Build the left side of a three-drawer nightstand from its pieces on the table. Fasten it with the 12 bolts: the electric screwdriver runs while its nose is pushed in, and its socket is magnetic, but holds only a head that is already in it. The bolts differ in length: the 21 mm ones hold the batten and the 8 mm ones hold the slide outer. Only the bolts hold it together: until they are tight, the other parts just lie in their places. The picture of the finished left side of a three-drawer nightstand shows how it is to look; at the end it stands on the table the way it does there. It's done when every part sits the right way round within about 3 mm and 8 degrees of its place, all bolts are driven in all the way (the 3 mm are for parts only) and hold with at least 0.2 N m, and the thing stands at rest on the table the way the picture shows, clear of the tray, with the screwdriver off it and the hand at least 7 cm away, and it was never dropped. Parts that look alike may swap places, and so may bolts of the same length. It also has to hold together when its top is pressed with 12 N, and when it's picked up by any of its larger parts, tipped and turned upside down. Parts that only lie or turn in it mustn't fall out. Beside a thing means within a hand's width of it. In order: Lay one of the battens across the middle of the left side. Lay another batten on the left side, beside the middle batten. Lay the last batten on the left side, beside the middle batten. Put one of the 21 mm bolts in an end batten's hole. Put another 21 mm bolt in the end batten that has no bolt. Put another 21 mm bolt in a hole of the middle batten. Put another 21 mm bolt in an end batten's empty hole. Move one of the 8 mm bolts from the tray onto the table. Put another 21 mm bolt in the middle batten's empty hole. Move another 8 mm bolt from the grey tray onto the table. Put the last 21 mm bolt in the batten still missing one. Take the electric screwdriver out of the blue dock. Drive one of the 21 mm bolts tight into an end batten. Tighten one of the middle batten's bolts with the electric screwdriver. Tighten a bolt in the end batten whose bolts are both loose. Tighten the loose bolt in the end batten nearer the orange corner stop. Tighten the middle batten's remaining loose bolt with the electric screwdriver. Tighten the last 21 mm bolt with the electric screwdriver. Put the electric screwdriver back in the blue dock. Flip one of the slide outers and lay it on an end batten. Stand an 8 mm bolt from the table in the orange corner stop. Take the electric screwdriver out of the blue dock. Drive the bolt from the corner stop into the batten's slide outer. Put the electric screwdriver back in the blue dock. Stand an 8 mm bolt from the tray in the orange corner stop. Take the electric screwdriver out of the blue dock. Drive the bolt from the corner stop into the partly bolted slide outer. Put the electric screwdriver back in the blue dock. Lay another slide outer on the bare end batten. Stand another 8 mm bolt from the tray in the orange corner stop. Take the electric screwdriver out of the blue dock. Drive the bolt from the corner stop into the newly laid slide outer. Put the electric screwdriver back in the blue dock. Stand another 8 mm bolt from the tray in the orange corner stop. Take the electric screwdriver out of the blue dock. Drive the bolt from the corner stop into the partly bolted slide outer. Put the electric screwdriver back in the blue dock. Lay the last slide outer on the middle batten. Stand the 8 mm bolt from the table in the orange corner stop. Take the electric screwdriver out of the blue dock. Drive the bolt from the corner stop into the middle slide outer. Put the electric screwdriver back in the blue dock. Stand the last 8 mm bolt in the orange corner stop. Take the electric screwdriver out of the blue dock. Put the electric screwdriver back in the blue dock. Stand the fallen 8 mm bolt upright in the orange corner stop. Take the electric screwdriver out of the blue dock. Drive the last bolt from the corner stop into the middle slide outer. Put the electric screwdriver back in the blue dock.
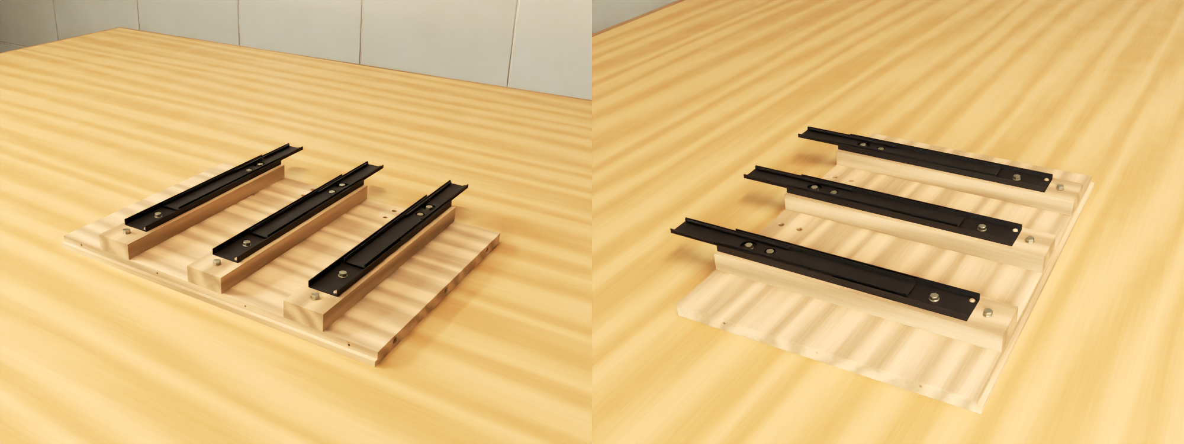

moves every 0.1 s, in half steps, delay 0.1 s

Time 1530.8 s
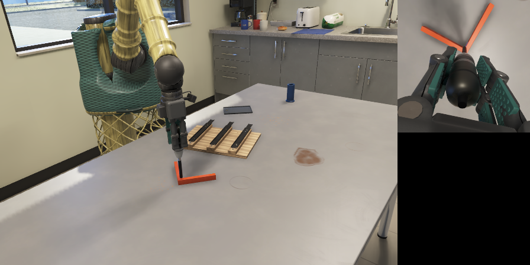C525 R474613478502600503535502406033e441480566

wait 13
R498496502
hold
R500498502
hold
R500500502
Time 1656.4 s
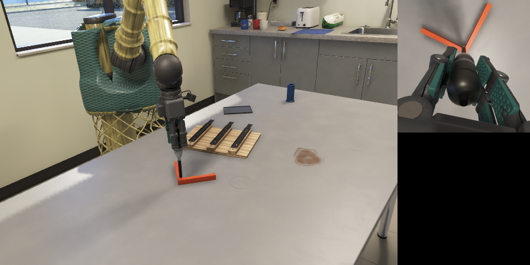C525 R474612478503600502526501404033e453481570

R500498502500534500500
R500498502500534500500e522504509
R500498502500536500500
R498498502500536500500
R500498502500534500500
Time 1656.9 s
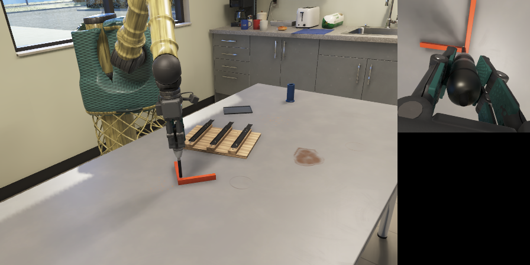C525 R474612478504600501493502400033e460483573

R500498502500534500500
R500498502500534500500
R500498500498534500500
R498498502498534500500
R498498502500534500500
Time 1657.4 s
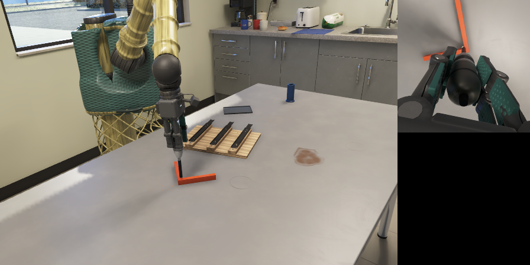C525 R474612478504600500461501408033e467485576

R500498500500534500500
R500496500500534500500
R500496502500534500500
R500496502500534500500
R500496502500534500500
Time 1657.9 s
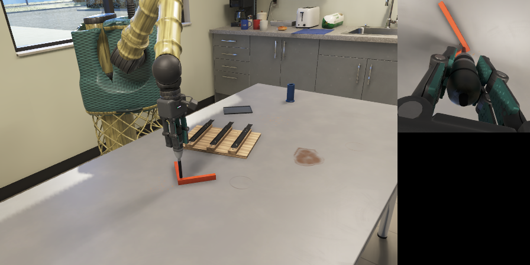C525 R474612478504600499433502426033e474488579

R500498502500534500500
R502498502498534500500
R500496502498534500500
R498494502500534500500
R500494502500522500500
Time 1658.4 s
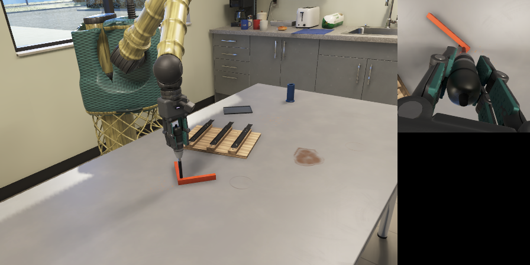C525 R474612478503600497412501452033e482492582

hold
hold
R498496502500500500500
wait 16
R500498502
hold
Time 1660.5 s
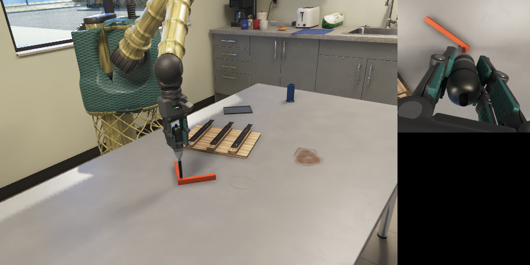C525 R474613478503600497411501455033e483492582

hold
R498498500
hold
R498498502
R500498502
hold
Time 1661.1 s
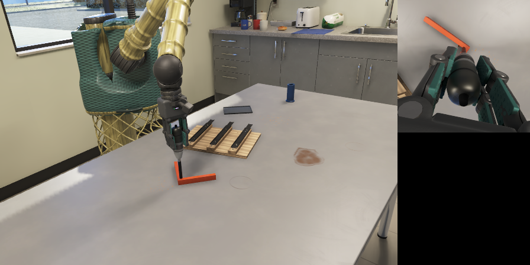C525 R474613478503600497411501455033e483493582

R500500502
R500496502
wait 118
R498492500
R498490502500496500500
R498486502500488500500
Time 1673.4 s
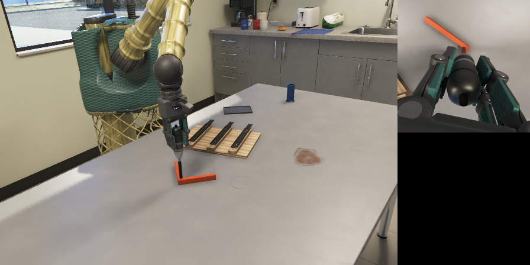C525 R474612478503600497411501454033e482492582

R501484504500480500500
R501484504500472500500
R503486506500462500500
R503488506500454500500
R503492506500448500500
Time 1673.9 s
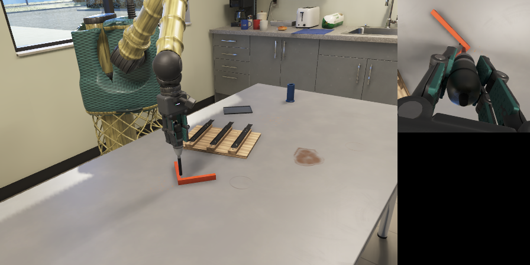C525 R475610479503600498426501432033e476487581

R505494505500442500500
R503496506500440500500
R501498506502442500500
R503500508502448498500
R501500506500454500500
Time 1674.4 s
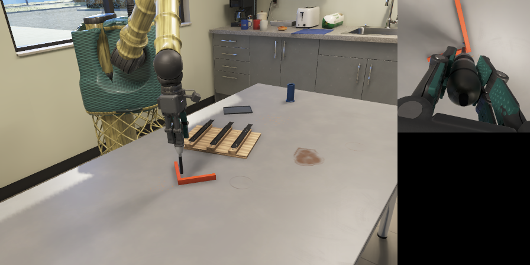C525 R475609480504600501468502405033e467483578

R501500504500460500500
R503500504500468500500
R501500504500478500500
R501500504500486500500
hold
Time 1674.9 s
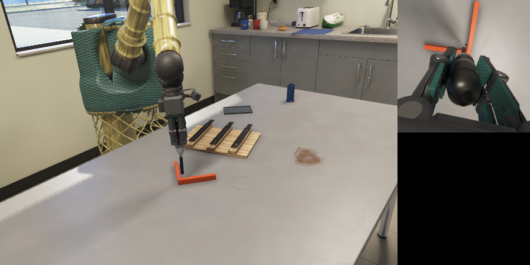C525 R476610480503600502502502400033e460481575

hold
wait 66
R500498502
R500502502
R500504502
R500504502498498500500
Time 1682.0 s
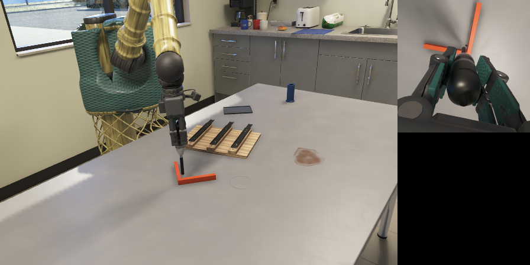C525 R476611481503600502504502400033e459482574

R500504502
R500504500
R500504500
R500506500
R498504502
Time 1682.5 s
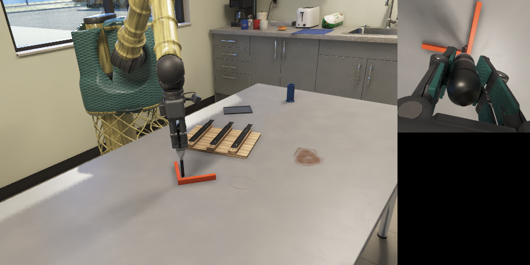C525 R476613480503600502505501400033e460482574

R498502502
R500502502
R500502500502502500500
R498502500
R496500499500500500500
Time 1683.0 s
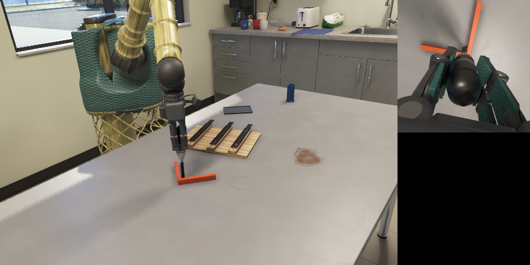C525 R476615480503600502504502400033e460483572

hold
R498496500
R498496500
R498496498
hold
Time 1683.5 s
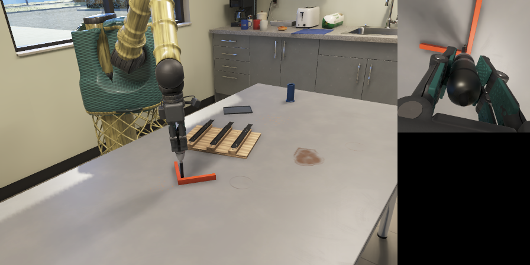C525 R475616479503600502505502400033e460484572

hold
hold
hold
hold
hold
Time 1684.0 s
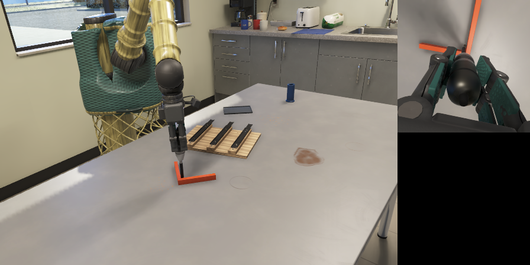C525 R475616479503600502505502400033e460484572

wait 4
R498498502
hold
R498498502
R498500502
hold
R500500502
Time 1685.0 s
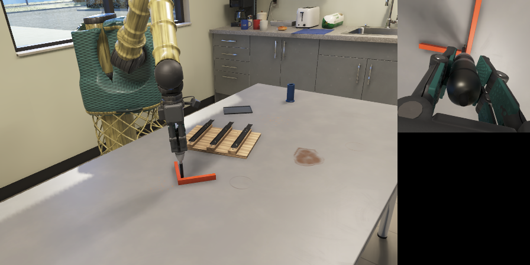C525 R475616479504600502505502400033e459484571

R500496502
hold
hold
hold
hold
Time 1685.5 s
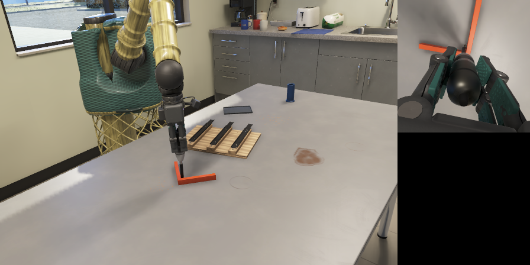C525 R475616479504600502505502400033e459484571

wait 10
R499496504
hold
R498498502
R498498500
R498500500
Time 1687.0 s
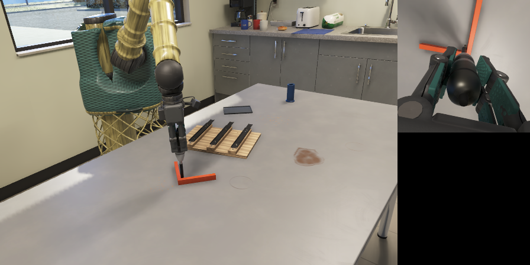C525 R475617480504600502505502400033e459484571

R498500500
hold
R498496502
hold
hold
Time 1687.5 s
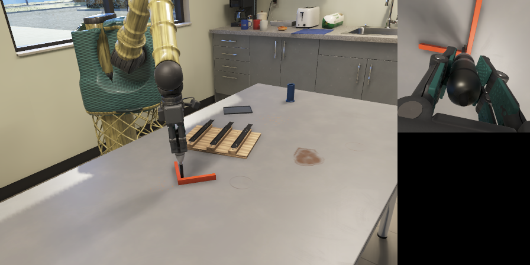C525 R475617480504600502505502400033e459484571

hold
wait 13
R500494502
R500492502
R500492500
hold
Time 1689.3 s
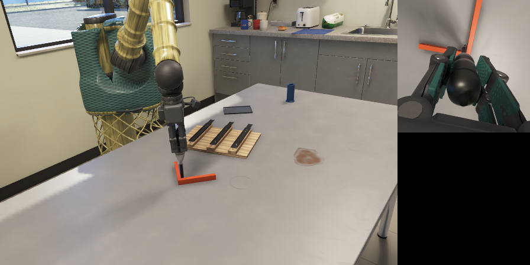C525 R475616479504600502505502400033e459484571

hold
R498496502
hold
hold
hold
R500496502
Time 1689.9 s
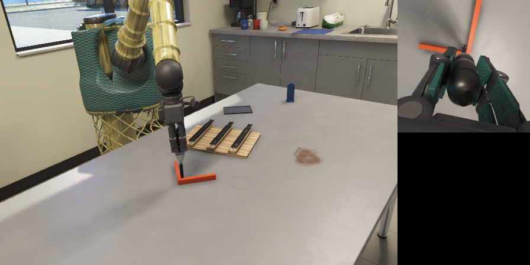C525 R475616479504600502505502400033e459484571

R502496502
R506496501
R510498503
R510498503
R508496503
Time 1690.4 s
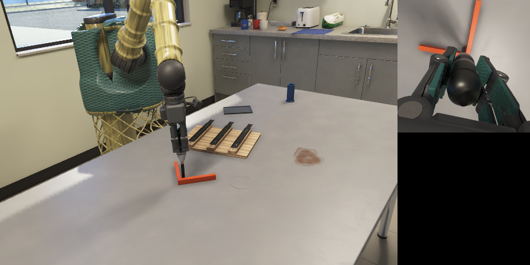C525 R477617479503600502505502400033e461484572

R508496503
R508496503
R510496503
R511496505
R509496505
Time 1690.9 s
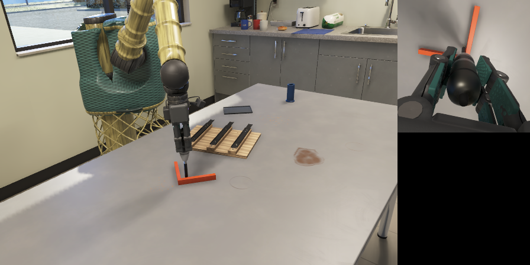C525 R480617480503600502505502400033e462485572

R509496505
R508496503
R508496503
R510496503
R510496503
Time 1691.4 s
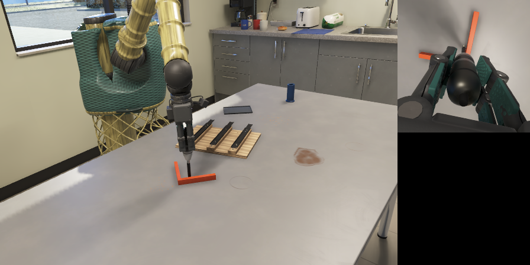C525 R482617480503600502505502400033e464485573

R510496503
R508496503
R508496503
R508496503
R508496503
